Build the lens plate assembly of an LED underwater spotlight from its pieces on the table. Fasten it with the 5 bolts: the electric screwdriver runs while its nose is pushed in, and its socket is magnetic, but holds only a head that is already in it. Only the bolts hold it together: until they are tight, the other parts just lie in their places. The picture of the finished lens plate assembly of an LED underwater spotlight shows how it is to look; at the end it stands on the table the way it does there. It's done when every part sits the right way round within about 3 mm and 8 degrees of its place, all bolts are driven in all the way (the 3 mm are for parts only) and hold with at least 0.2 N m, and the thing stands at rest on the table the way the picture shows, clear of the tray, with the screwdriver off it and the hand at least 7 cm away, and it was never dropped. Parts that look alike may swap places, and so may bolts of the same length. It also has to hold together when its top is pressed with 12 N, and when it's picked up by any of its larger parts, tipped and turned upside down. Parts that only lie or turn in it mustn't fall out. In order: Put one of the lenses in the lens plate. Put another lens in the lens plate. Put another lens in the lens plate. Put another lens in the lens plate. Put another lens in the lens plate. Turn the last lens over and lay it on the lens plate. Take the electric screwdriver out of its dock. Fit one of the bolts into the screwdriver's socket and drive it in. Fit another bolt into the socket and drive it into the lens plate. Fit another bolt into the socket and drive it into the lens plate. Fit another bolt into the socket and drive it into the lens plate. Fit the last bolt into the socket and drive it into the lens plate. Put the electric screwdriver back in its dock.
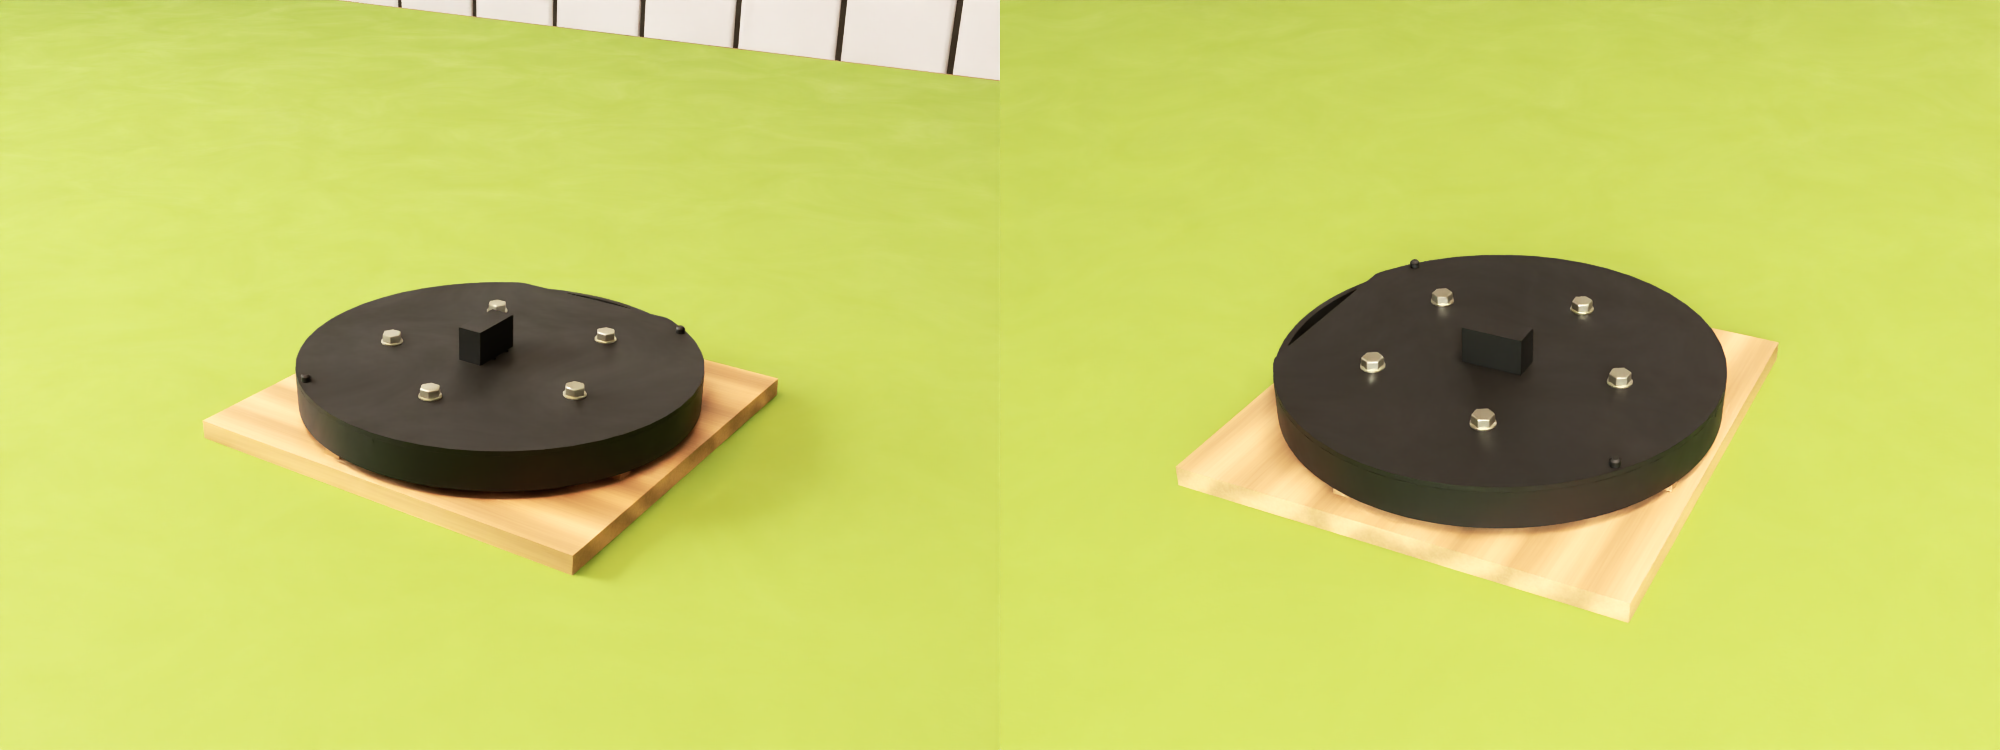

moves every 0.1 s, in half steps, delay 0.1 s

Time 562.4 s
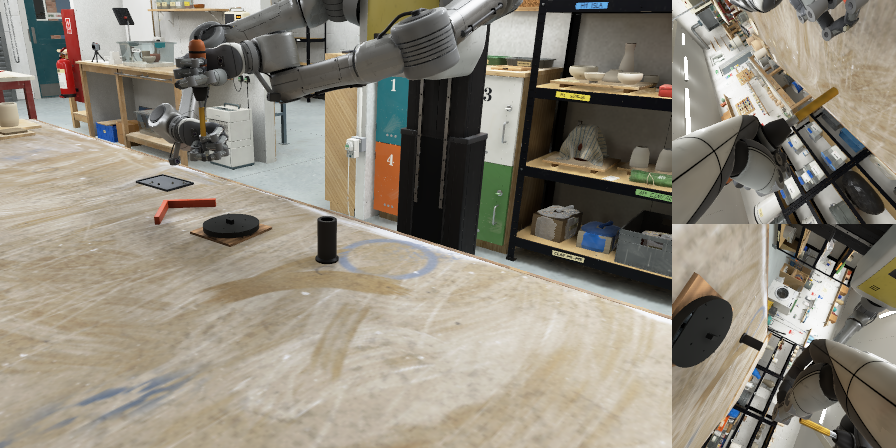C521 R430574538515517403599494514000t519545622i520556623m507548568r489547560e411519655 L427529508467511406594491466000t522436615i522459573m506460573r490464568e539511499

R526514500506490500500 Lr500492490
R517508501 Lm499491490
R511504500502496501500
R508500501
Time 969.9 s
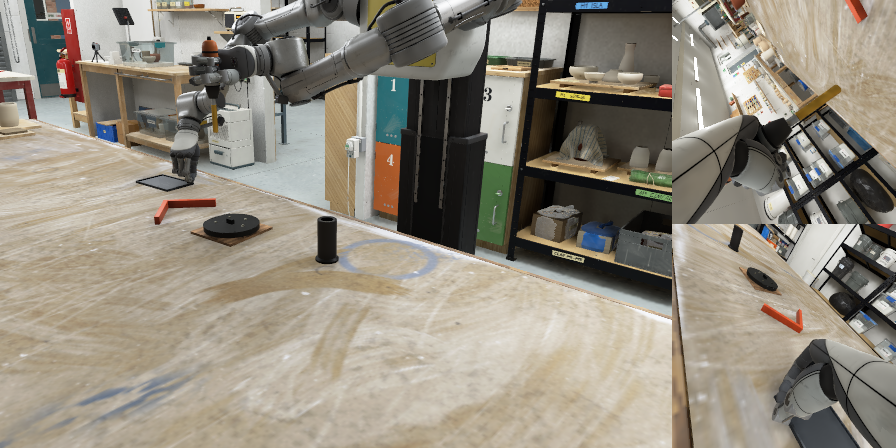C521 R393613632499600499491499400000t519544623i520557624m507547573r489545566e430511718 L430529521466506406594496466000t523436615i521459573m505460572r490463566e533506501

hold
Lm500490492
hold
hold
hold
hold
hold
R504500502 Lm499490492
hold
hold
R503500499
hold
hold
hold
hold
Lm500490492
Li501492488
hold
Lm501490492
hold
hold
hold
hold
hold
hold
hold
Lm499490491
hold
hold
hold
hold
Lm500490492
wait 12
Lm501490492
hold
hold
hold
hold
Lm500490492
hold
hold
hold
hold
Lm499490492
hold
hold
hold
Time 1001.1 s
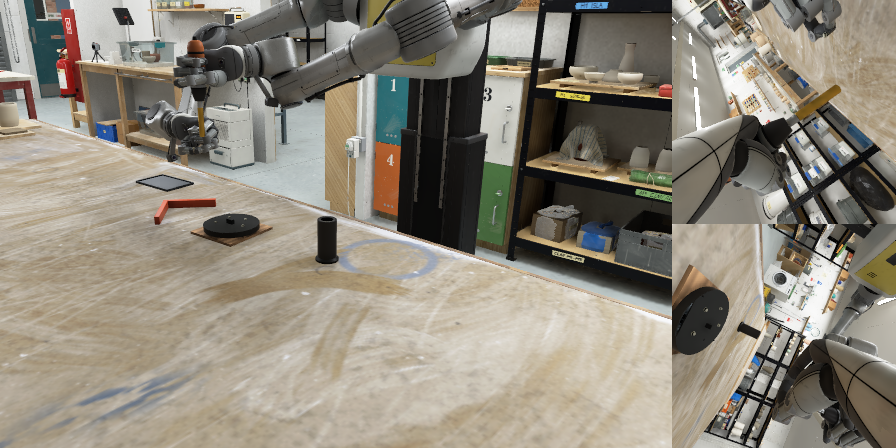C521 R424572539508515401599489506000t519545622i520556623m507548568r489547560e411520659 L426529508467506406594496466000t523436615i522459573m506460572r490463566e537503499

R545520495506484507500t500506498 Lm499490492
R536516496506486507500t500506497e499494467
R532514496505488504500t500506497
R523508497503492503500t500506497
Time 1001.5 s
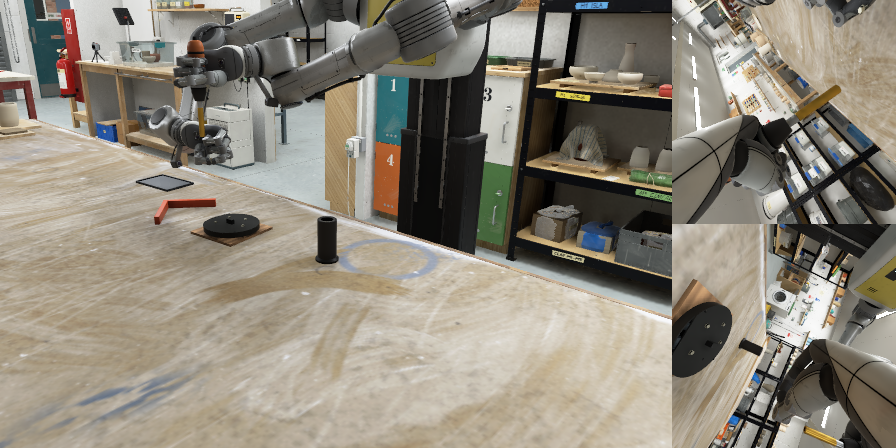C521 R432576538517519403598493516000t519545622i520557623m507548568r489547560e411520653 L426529508467506406594496466000t523436615i522459573m506460572r490463566e537503499

R518506499504494502500t500506497
R513502501502496501500t500506497
R506500500t500506497
R504498500t500506497
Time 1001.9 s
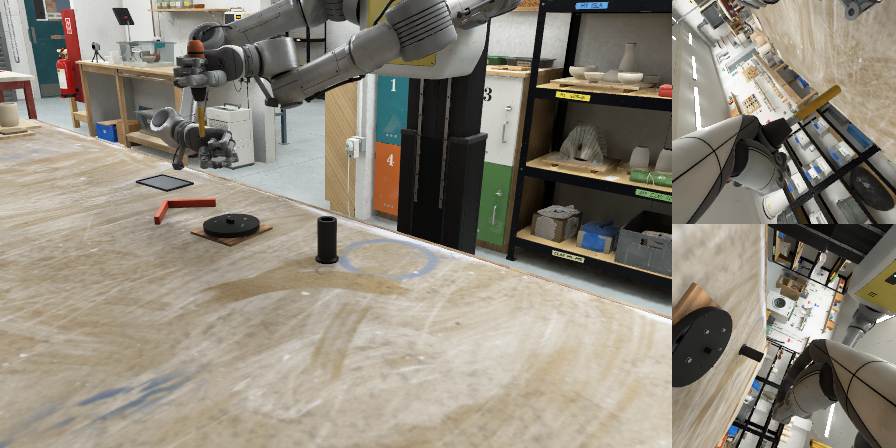C521 R434577538520520404598493519000t519545622i520556623m507548568r489547560e411520652 L426529508466506406594496466000t523436615i522459573m506460572r490463566e537503499

Rt500506497 Lr500492493
Rt500506497
Rt500506497 Lm500490492
Rt500506497
Rt500506497
Rt500506497
Rt500506497
Rt500506498
Rt500506498 Lm501490491
Rt500506497
Rt500506497
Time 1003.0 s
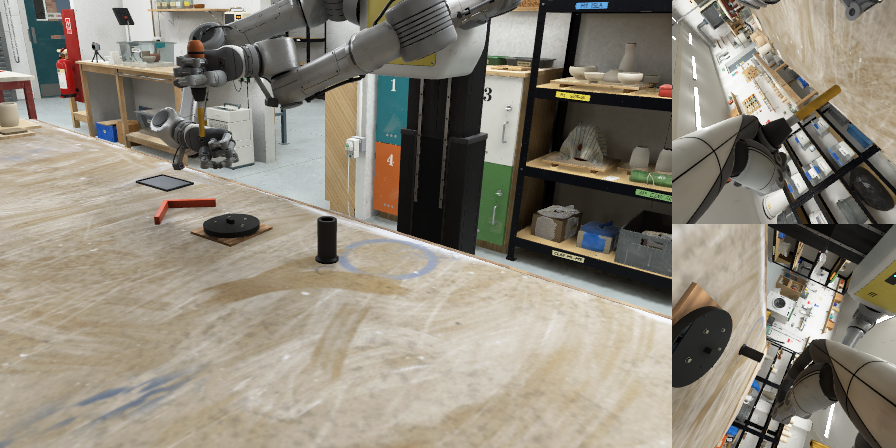C521 R434577538520520404598493519000t519545622i520557623m507548568r489547560e411520652 L426529508466506406594496466000t523436615i522459573m506460572r490463566e537503499

Rt500506497
Rt500506497 Lm500490492r499492494
Rt500506497
Rt500506497
Rt500506497
Rt500506497
Rt500506497 Lm499490492
Rt500506497 Lr499492493
Rt500506497
Rt500506497
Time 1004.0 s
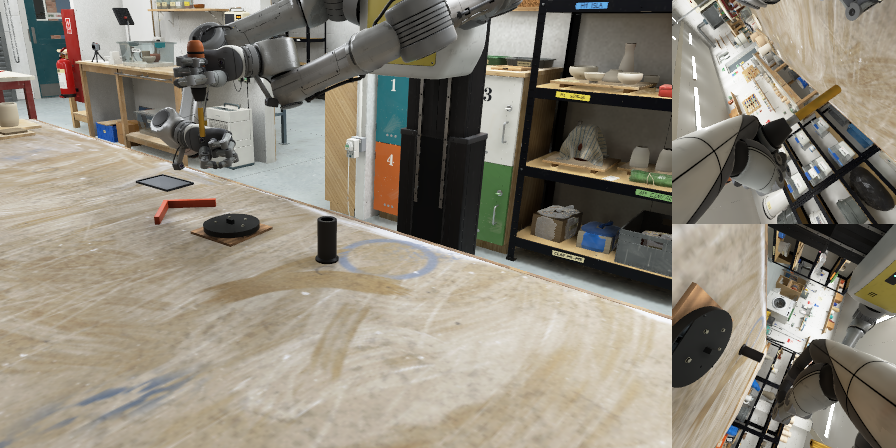C521 R434577538520520404598493519000t519545622i520556623m507548568r489547560e411520652 L426529508466506406594496466000t523436615i522459573m506460572r490463566e537503499

Rt500506498
Rt500506498
hold
Rt500506497
Rt500506497
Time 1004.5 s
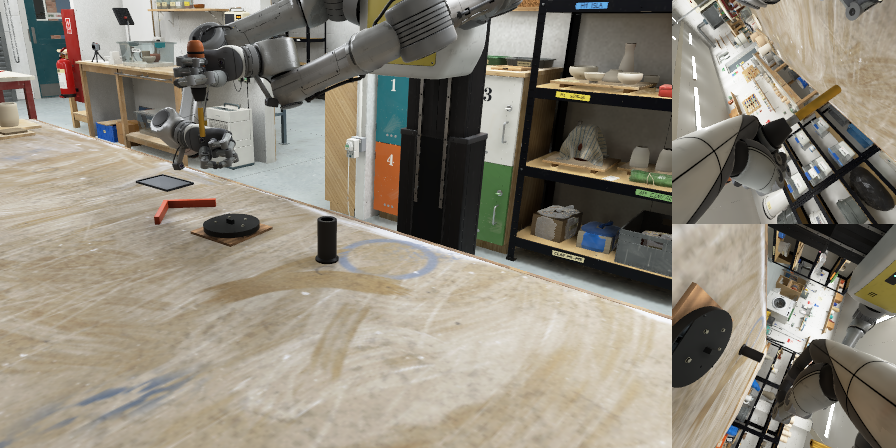C521 R434577538520520404598493519000t519545622i520557623m507548568r489547560e411520652 L426529508466506406594496466000t523436615i522459573m506460572r490463566e537503499

Rt500506497 L504500502
Rt500506497 L505504509
Rt500506497 L508510516m500490492
Rt500506497 L511516526e490512509
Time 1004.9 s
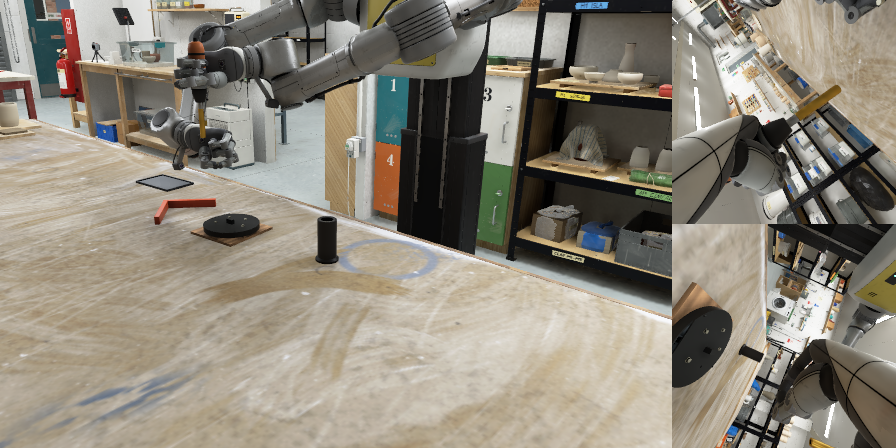C521 R434577538520520404598493519000t519545622i520557623m507548568r489547560e411520652 L427530510466506406594496466000t523436615i522459573m506460572r490463566e536505499

Rt500506497 L512522533
Rt500506497 L515524537
Rt500506497 L515526537
Rt500506497 L514524534m501491491
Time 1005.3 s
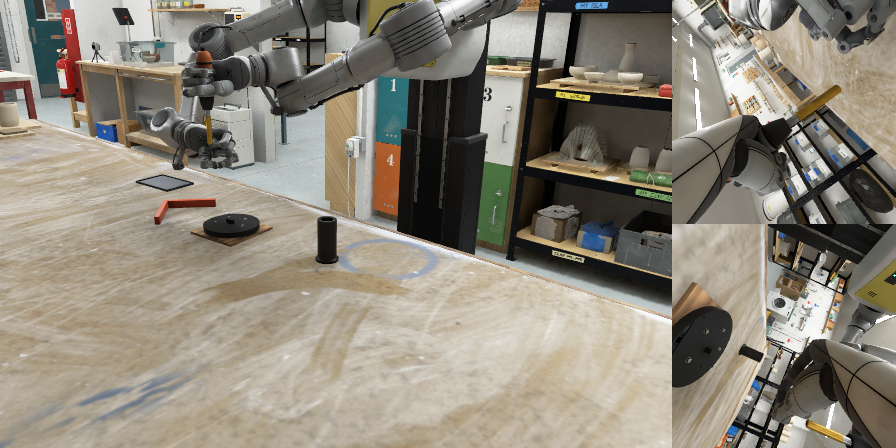C521 R434577538520520404598493519000t519545622i520556623m507548568r489547560e411520652 L429536517466506406594496466000t523436615i522459573m506460572r490463566e535509501

Rt500506497 L510520528
Rt500506497 L507520520
Rt500506497 L504518510e494508508
Rt500506497 L505514504m500490492
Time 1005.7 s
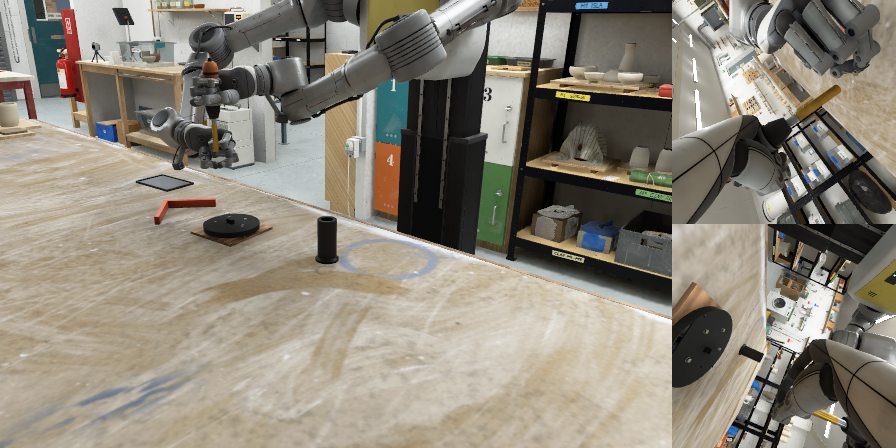C521 R434577538520520404598493519000t519545622i520556623m507548568r489547560e411520652 L430541521466506406594496466000t523436615i522459573m506460572r490463566e533513504

L506508502
hold
hold
hold
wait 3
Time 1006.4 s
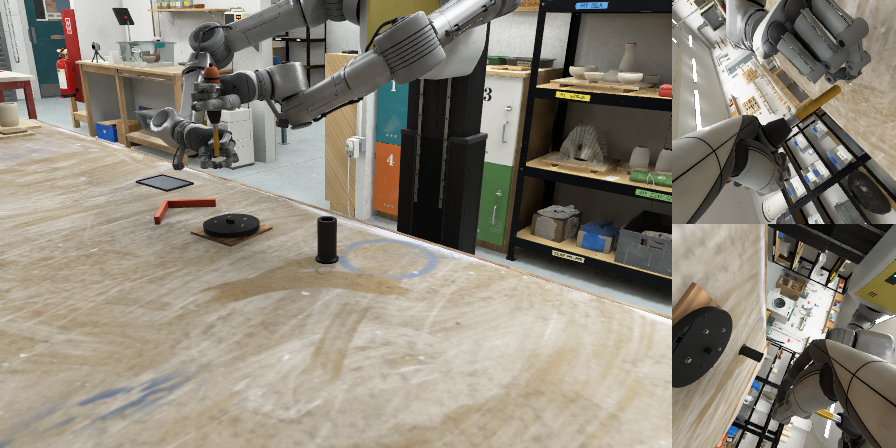C521 R434577538520520404598493519000t519545622i520556623m507548568r489547560e411520652 L430542522466506406594496466000t523436615i521459573m506460572r490463566e533513504

Lm499490492
hold
Li500491488
hold
hold
hold
Lr500492493
Lm500490492
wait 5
Li501492488m501490492
hold
Rt500506498
Rt500506498
Lr499492493
hold
Rt500505497 Lm500490492
hold
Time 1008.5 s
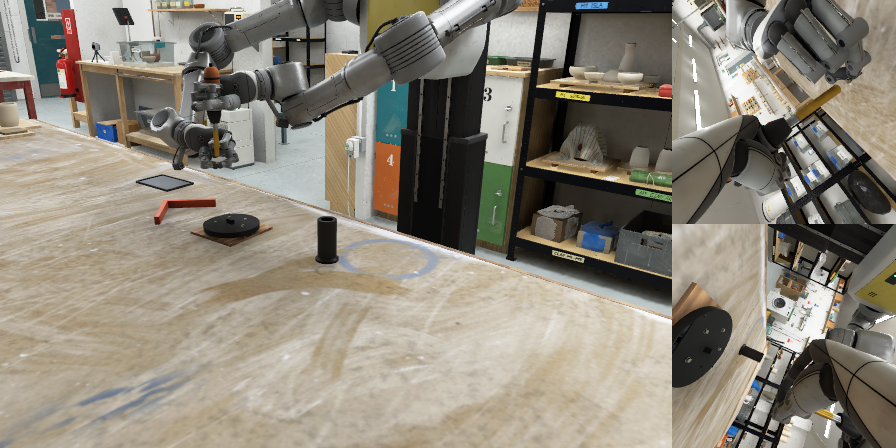C521 R434577538520520404598493519000t519545622i520557623m507548568r489547560e411520652 L430542522466506406594496466000t523436615i522459573m506460572r490463566e533513504

Lm499490492
hold
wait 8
Rt501506498
hold
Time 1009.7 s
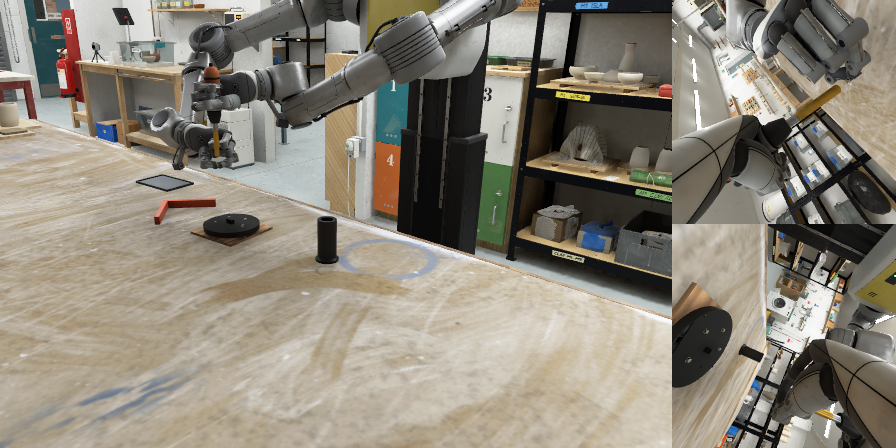C521 R434577538520520404598493519000t519545622i520556623m507548568r489547560e411520652 L430542522466506406594496466000t523436615i522459573m506460572r490463566e533513504

hold
Lm500490491
hold
hold
hold
hold
Lm501490492
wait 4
Lm500490492
hold
hold
hold
Lm499490492
hold
Lr499492492
hold
hold
hold
